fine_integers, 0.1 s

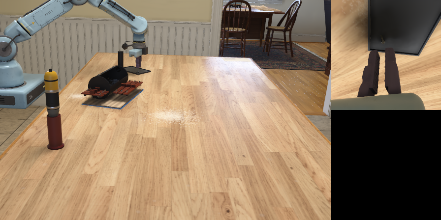R 639 245 43, 0 0 -100, 31 95 0, 10. Base. Camera 844 -1648 488, -3 94 -34, 100 4 3
63925,24473,4330,4947,30989,10,1002,0,0,0

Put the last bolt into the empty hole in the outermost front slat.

63722,24567,2430,4806,31016,7,1002,0,0,0
